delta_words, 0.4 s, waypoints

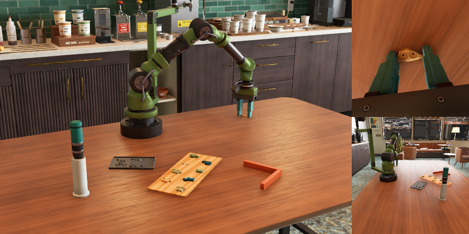R 306 593 1936, 0 100 0, -87 0 50, 37. Camera 605, 0 30 95, 100 0 0

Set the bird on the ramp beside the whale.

R left 1 up 7 near 3 tipaway 0 close 4
